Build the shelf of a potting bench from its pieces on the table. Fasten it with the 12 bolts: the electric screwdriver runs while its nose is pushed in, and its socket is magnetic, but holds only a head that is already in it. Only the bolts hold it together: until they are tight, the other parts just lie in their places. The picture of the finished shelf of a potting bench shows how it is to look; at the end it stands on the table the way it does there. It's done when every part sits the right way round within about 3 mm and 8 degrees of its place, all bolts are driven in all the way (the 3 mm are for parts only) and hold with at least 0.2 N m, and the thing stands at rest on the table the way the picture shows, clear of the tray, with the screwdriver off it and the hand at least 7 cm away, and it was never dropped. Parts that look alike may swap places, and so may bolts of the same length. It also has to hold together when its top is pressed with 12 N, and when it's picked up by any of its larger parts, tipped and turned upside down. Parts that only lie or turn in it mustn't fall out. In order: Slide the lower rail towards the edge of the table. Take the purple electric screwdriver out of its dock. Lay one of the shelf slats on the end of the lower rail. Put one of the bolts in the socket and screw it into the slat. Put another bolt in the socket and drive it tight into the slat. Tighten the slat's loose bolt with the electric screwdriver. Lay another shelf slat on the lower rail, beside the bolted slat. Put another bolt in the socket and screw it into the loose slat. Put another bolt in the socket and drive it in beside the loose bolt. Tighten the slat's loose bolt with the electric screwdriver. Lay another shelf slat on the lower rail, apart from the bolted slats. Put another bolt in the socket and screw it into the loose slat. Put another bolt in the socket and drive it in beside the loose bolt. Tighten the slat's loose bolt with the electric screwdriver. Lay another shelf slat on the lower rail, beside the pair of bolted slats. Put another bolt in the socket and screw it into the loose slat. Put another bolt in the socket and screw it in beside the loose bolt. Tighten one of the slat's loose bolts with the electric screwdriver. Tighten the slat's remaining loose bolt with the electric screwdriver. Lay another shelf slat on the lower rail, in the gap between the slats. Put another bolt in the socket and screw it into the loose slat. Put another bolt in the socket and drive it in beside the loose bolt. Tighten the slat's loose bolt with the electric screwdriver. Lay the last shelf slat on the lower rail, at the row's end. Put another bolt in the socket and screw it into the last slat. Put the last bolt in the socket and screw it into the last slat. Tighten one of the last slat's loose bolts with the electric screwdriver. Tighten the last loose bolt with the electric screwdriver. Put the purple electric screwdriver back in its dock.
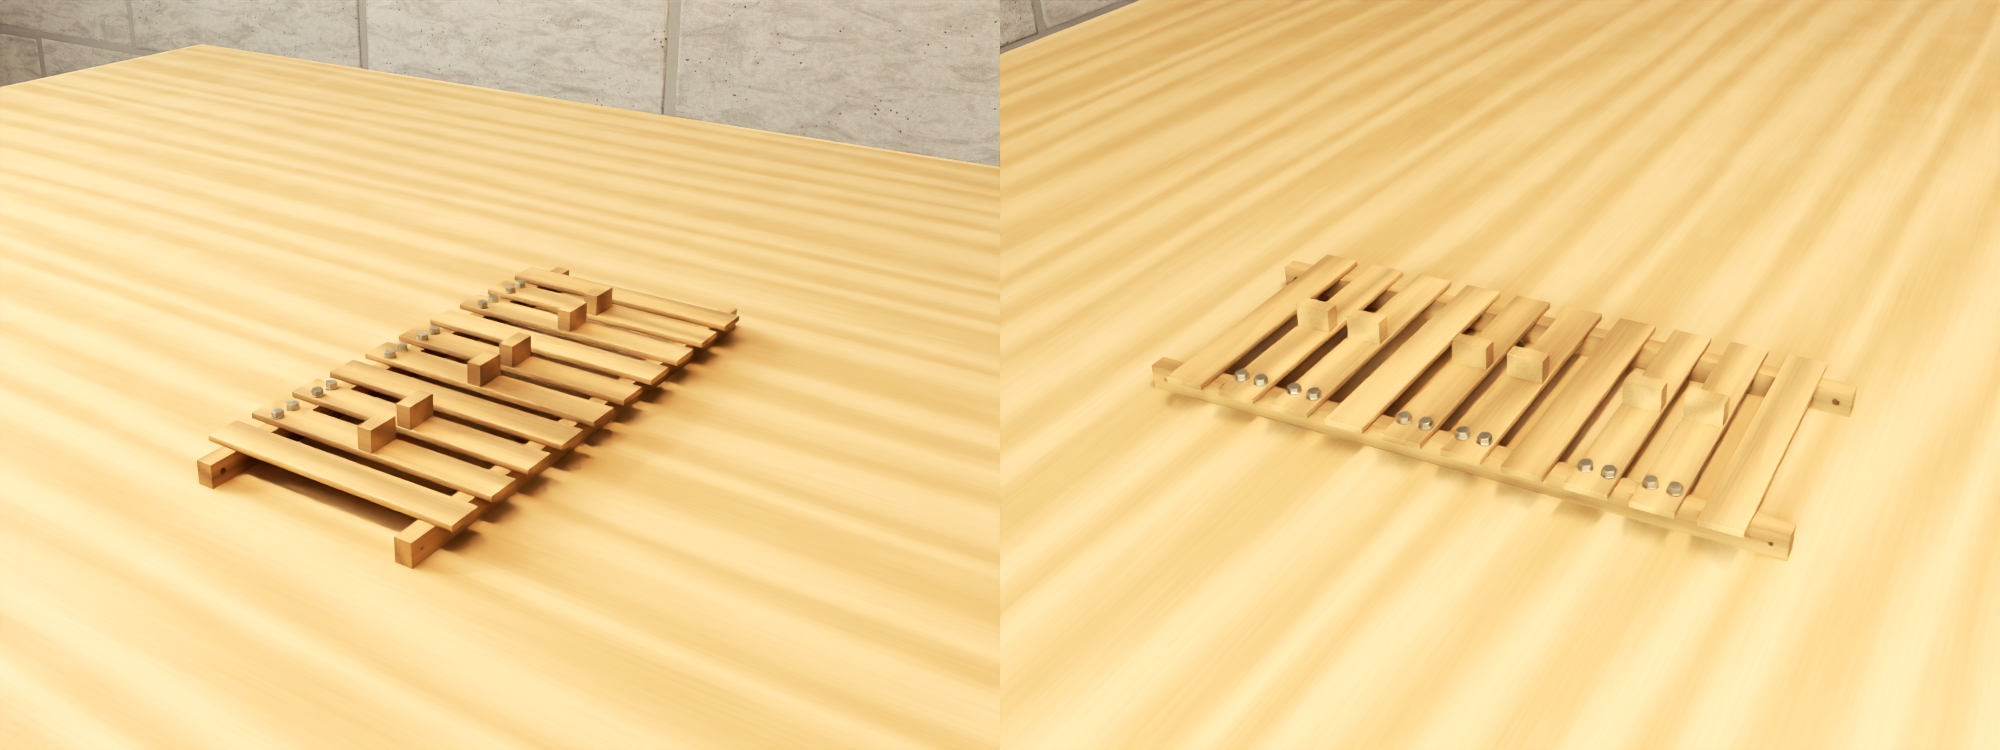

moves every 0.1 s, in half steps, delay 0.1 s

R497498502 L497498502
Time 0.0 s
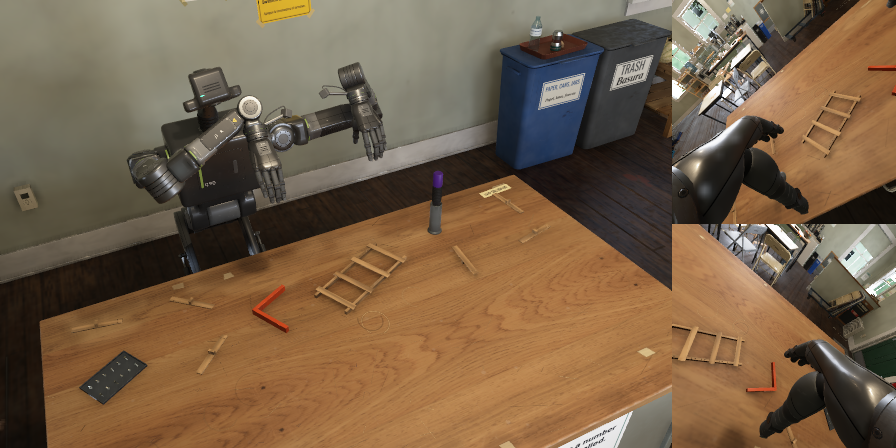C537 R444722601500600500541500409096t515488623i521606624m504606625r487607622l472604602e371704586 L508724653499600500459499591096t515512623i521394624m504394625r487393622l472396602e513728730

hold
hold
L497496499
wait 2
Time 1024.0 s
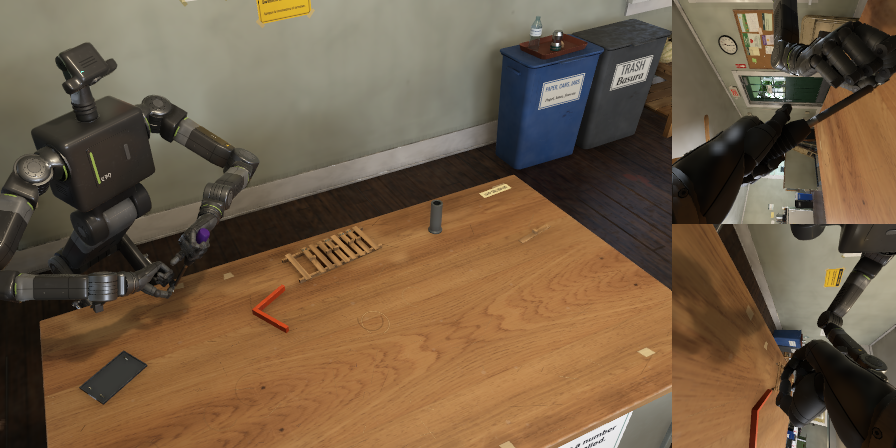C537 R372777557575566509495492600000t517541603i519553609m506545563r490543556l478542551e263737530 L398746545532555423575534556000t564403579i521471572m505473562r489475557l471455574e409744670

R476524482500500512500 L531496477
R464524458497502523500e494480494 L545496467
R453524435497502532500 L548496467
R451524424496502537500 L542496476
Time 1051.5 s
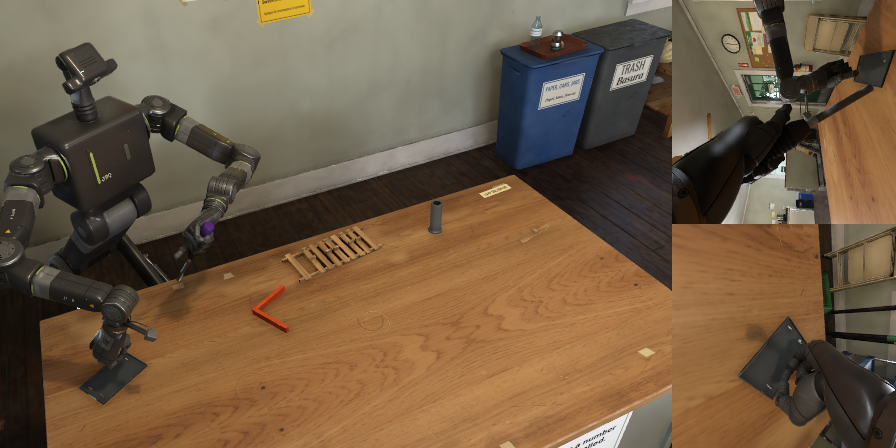C537 R343792514493581558446545429000t518540607i519552608m507545563r490543556l478542551e286720525 L401740544532555423575535556000t564403579i521471572m505473562r489475557l471455574e411740669

R508494514521468488500
R508494514520468486500
R510494513520466486500
R510494513520466486500
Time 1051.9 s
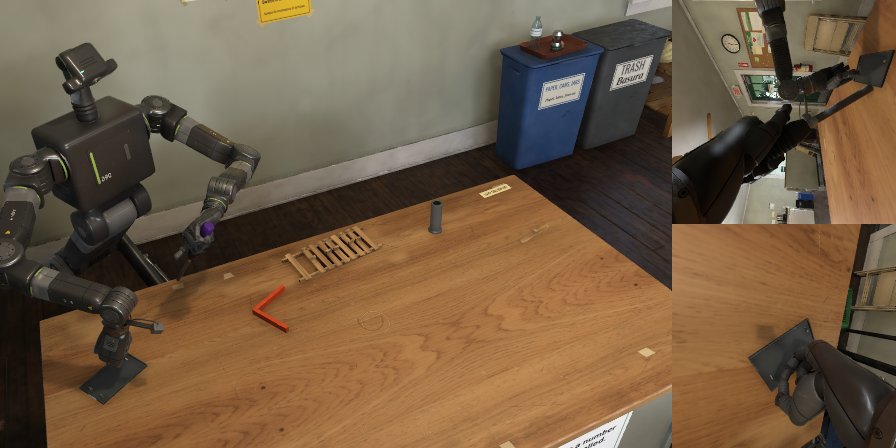C537 R344791517485573566467559427000t518540607i519552608m507545563r490543556l478542551e286720525 L401740544532555423575535556000t564403579i521471572m505473562r489475557l471455574e411740669

R512494516520466486500
R512494516520468486500
R512494516519468484500i504483485
R512494516519466484500
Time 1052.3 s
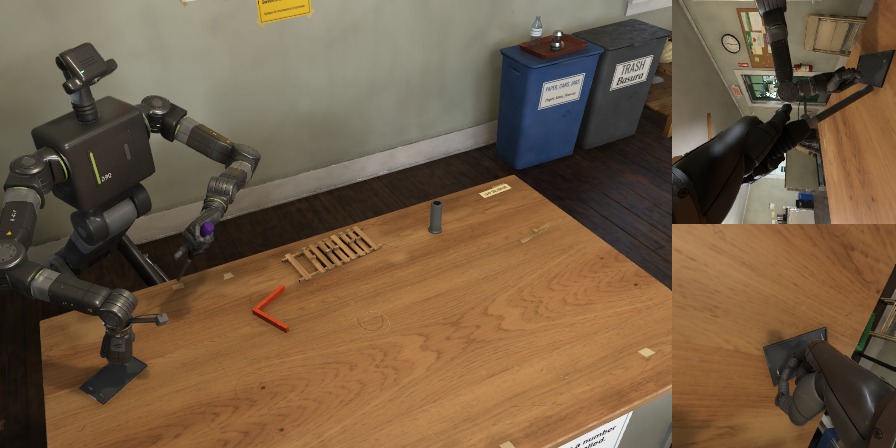C537 R346790519476565572489572431000t518540607i519552608m507545563r490543556l478542551e287721526 L401740544532555423575535556000t564403579i521471572m505473562r489475557l471455574e411740669

R512494516518466483500
R512494516518466483500
R510492517516466484500
R510492517516466484500e508500502
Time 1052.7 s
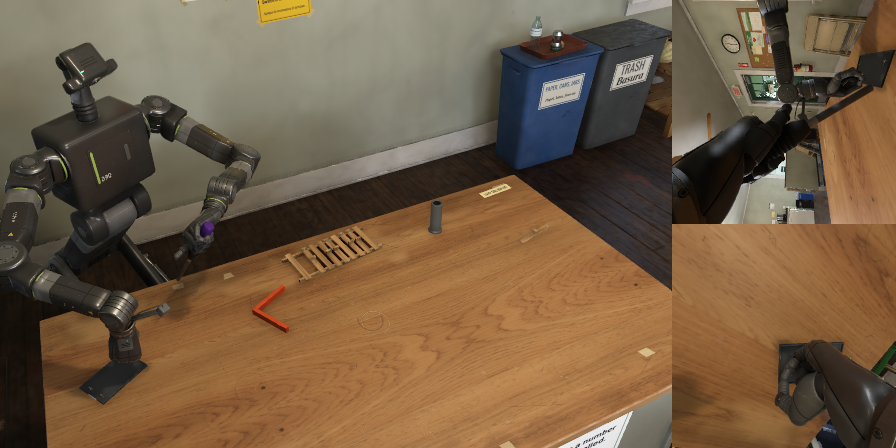C537 R348789522466560572513579441000t518540607i519552608m507545563r490543556l478542551e288723526 L401740544532555423575535556000t564403579i521471572m505473562r489475557l471455574e411740669

R510492517515468482500
R512490516514468480500
R510492517513468479500
R510490517511468480500
